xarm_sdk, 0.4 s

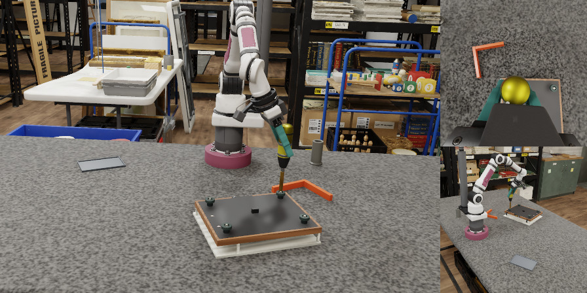R 397 163 193, -12 43 -89, 96 27 0, 36. Camera 1596 27 608, -94 -3 -33, -5 100 4
arm.set_servo_cartesian([397.3, 163.0, 192.7, -180.0, -26.7, 105.8])
arm.set_gripper_position(387)

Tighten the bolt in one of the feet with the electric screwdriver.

arm.set_servo_cartesian([397.9, 162.0, 191.6, -180.0, -27.1, 105.8])
arm.set_gripper_position(4)
